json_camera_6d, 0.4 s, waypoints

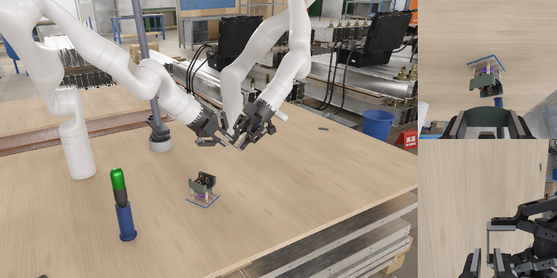R 47 -2 956, 66 48 58, 61 -79 -3, 15. L 96 7 986, -60 80 2, 45 37 -81, 46. Camera 605, -3 -90 -43
{"right": {"position": [0.047, -0.002, 0.956], "rotation": [-0.445, -0.366, 0.817, 0.607, -0.795, -0.026], "gripper": 0.015}, "left": {"position": [0.096, 0.007, 0.986], "rotation": [0.658, 0.481, 0.580, 0.450, 0.367, -0.814], "gripper": 0.046}}

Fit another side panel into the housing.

{"right": {"position": [0.064, 0.010, 0.970], "rotation": [-0.445, -0.366, 0.817, 0.607, -0.795, -0.026], "gripper": 0.015}, "left": {"position": [0.095, 0.008, 0.986], "rotation": [0.657, 0.481, 0.580, 0.450, 0.367, -0.814], "gripper": 0.036}}
